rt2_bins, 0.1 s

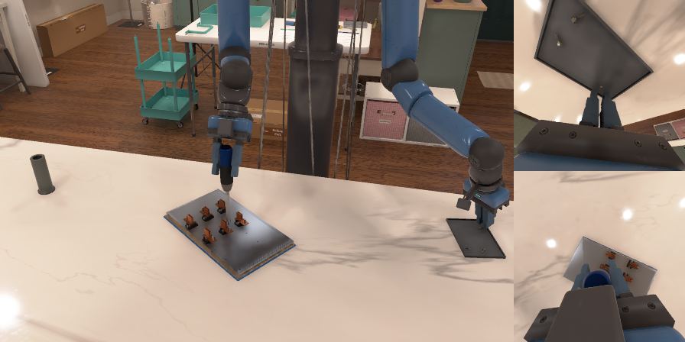R 503 -121 197, 52 1 -85, 0 -100 -1, 35. L 317 513 30, -20 25 -95, -77 -63 -1, 10. Camera 1369 166 747, -83 -20 -52, -24 97 0

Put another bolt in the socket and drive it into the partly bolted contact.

0 127 128 126 128 128 128 254 128 128 126 128 128 128 228
